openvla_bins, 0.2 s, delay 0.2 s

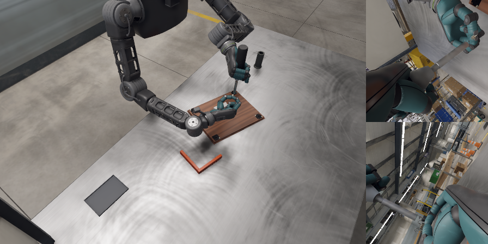R 221 -115 1119, 42 -82 38, 90 32 -29, 0, tips 18 39 106, 19 51 107, 6 45 62, -10 43 55. L 274 -175 988, 89 44 -11, 45 -83 31, 0, tips 36 -65 102, 19 -35 72, 6 -34 71, -9 -30 68. Base. Camera 962, 0 -65 -76

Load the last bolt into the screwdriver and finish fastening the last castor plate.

128 128 128 128 128 128 0 128 128 128 128 128 128 128 128 128 128 128 128 126 132 131 129 136 138 0 128 128 128 128 128 128 128 128 128 128 128 128 128 128 128
